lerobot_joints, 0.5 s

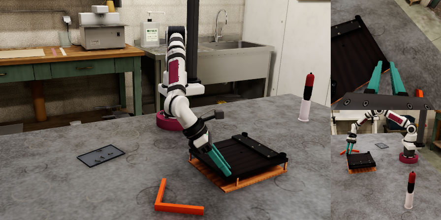R joints 24 58 74 31 64 48, 532 -73 70, 31 53 -79, 86 -50 0, 21. Camera 1182 -538 537, -87 36 -34, 38 92 0
{"j1.pos": 23.9, "j2.pos": 57.8, "j3.pos": 73.8, "j4.pos": 30.8, "j5.pos": 64.3, "j6.pos": 47.6, "grip.pos": 27}

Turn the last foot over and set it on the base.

{"j1.pos": 23.9, "j2.pos": 58.1, "j3.pos": 73.8, "j4.pos": 31.1, "j5.pos": 64.1, "j6.pos": 47.4, "grip.pos": 13}
